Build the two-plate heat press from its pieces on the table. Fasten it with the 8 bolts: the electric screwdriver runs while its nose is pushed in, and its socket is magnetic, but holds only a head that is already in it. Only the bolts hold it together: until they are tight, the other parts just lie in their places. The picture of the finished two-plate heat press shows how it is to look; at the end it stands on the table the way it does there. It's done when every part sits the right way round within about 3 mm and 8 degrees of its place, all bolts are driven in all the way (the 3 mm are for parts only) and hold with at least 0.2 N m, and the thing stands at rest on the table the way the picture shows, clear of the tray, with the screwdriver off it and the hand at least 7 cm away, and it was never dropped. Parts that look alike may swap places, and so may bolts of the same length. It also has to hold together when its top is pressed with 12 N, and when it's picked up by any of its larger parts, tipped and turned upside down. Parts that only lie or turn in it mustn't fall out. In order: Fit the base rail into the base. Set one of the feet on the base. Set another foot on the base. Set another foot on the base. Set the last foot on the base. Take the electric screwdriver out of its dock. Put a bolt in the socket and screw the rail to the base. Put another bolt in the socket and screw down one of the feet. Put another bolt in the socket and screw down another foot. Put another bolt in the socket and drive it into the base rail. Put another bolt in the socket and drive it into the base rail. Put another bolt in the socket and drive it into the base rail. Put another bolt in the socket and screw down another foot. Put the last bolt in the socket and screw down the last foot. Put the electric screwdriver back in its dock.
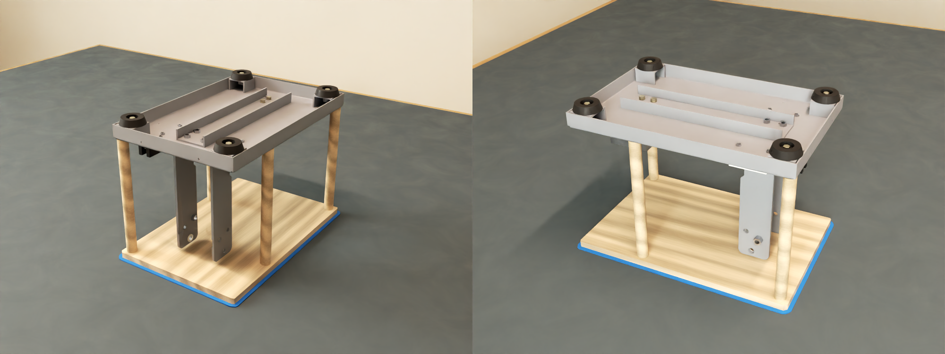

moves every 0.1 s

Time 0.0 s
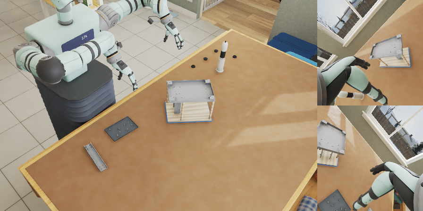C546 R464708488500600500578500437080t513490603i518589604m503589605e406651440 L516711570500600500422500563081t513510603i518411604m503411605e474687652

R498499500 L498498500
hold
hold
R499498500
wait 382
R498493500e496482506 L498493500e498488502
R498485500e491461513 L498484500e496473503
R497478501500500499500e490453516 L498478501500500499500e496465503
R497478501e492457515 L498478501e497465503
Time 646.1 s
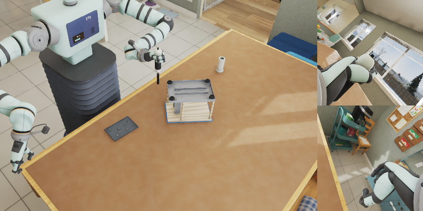C546 R374729393501600500468501405024t513514591i513564591m505536562e321667458 L500687497525487404404512473000t530449588i516471565m505473563e507695594

B498475500
B498480500
B498486500
B499492500
Lt498488493
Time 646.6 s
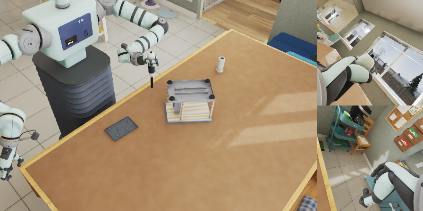C546 R368729388501600500468501405024t513514591i513564591m505536562e314666451 L493687491525487404404512473000t530449588i516471565m505473563e500695587

hold
hold
hold
hold
hold
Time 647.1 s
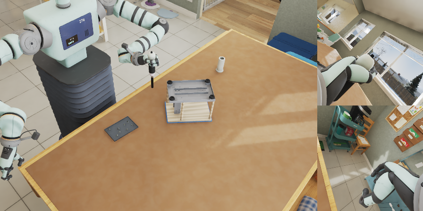C546 R368729388501600500468501405024t513514591i513564591m505536562e314667451 L494687491525487404404512473000t530449588i516471565m505473563e500695587

Lt498488492
hold
hold
hold
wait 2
Lt499488492
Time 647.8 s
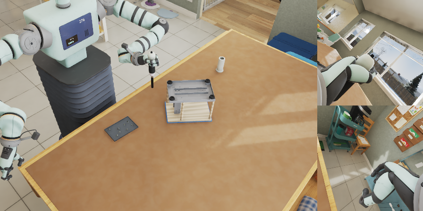C546 R368729388501600500468500405024t513514591i513564591m505536562e314667451 L494687491525487404404512473000t529449588i516471565m505473563e500695587

hold
hold
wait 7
R505504504501497500500
R519519511503490500500e507517495
R540538524506480500500e514529491 Le500500499
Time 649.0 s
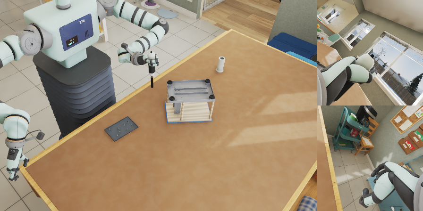C546 R374736391500600504478504402024t513514591i513564591m505536562e315670450 L494688491525488404404512473000t530448588i516471565m505473563e501696587

R566554540508467500500e525542488
R591557560508456499500e538547487
R608558584506446497500e552552488
R615544602503440495500e562546492
R608527614499438494500e567536498
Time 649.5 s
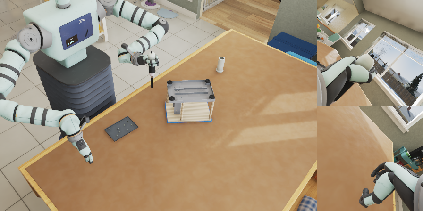C546 R427764433493599511566513426024t513514591i513564591m505536562e339694444 L494687491525487404404512473000t530448588i516471565m505473563e500695587

R590514615495442492500e566526503
R565504602494451491500e556516505
R540499576496464493500
R519497543498480496500e522504504
R506497516500492498500
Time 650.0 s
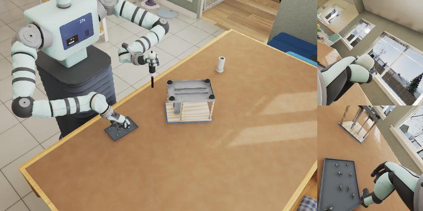C546 R453767473499600500599501483024t513514591i513564591m505536562e365703446 L494687492525487404404512473000t530448588i516471565m505473563e500695587

Lt499489493
R499499500500500499500
hold
R499498501
Lt498489493
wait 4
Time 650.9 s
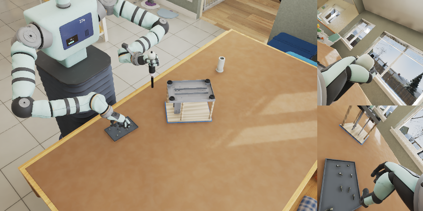C546 R453767473500600500599500484024t513514591i513564591m505536562e365703446 L494687491525487404404512473000t529449588i517472565m505473563e500695587

hold
Li502490476
hold
hold
hold
hold
hold
hold
Lt499489493
hold
Li501490476
hold
hold
hold
hold
hold
hold
hold
Lm499488481
hold
hold
hold
Lm500488481
hold
hold
Lt498489493m501488481
hold
hold
hold
hold
hold
hold
hold
hold
hold
hold
Lm500488482
hold
hold
hold
hold
Lt499489493
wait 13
Li501490476
hold
hold
hold
Lt498489493
hold
hold
hold
hold
hold
hold
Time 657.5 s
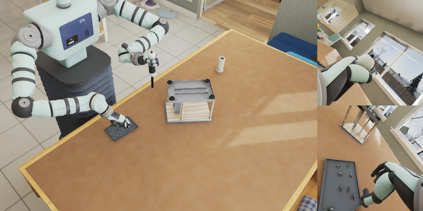C546 R453767473500600500599500484024t513514591i513564591m505536562e365703446 L494687491525487404404512473000t529448588i516472565m505473563e500695587

R499499501500499500500t500502500i500497500
R497500500500495500500
R494502499500490500500t501507498i501493498m500500498
R491504499500485500500t501513497i502488496m500500497
R489505499500482500500t501514496i502487495
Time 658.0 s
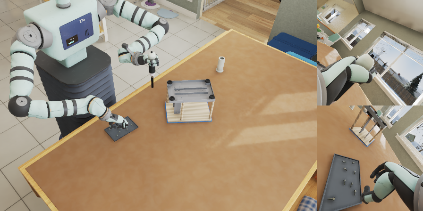C546 R450769472500600500600500501011t514522589i515555589m505536560e363700445 L494687491525487404404512473000t529448588i516472565m505473563e500695587

R489506498500482500500t501515496i502487495m500500497
R490506498500482500500t502511497i502491497m500500497 Lt499489493
R490505498501482500500t502509498i501493499
R489505499501482501500t502508497i501494499m500500497
R489506499500481501500t499491503i498508505m500500502
